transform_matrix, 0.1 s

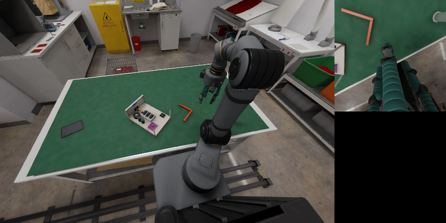R 424 -186 260, 0 -2 -100, 20 -98 2, 58. Base. Camera 12 153 773, 58 -13 -80, -22 -98 0
matrix: 0.980 0.198 0.001 0.424 0.198 -0.980 -0.018 -0.186 -0.002 0.018 -1.000 0.260; gripper: 0.058
base: 0.000 0.000 0.000

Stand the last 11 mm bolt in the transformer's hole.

matrix: 0.971 0.239 0.003 0.429 0.240 -0.971 -0.008 -0.163 0.000 0.009 -1.000 0.252
